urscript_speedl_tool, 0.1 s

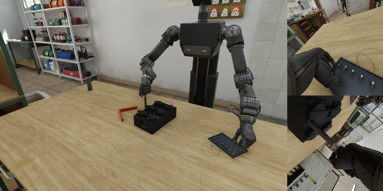R -51 386 869, -77 10 -63, 64 15 -76, 0, tips 30 55 85, 16 29 61, 4 26 63, -7 23 60, -18 23 59. L 393 550 600, -34 94 2, 5 0 100, 6, tips 15 -26 90, 15 -53 91, 5 -36 62, -8 -34 55, -18 -33 50. Base. Camera 577, -2 42 91, 100 5 0

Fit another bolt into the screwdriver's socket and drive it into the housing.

speedl(in_tool([0.007, 0.010, 0.005, 0.00, 0.00, 0.00]), a=5) # right
rq_move(255) # right
set_thumb([0.000, 0.000, 0.000]) # right
set_index([0.000, 0.000, 0.000]) # right
set_middle([0.000, 0.000, 0.000]) # right
set_ring([0.000, 0.000, 0.000]) # right
set_little([0.000, 0.000, 0.000]) # right
speedl(in_tool([0.000, 0.000, 0.000, 0.00, 0.00, 0.00]), a=5) # left
rq_move(236) # left
set_thumb([0.000, 0.000, 0.000]) # left
set_index([0.000, 0.000, 0.000]) # left
set_middle([0.000, 0.000, 0.000]) # left
set_ring([0.000, 0.000, 0.000]) # left
set_little([0.000, 0.000, 0.000]) # left
set_base([0.000, 0.000, 0.00])
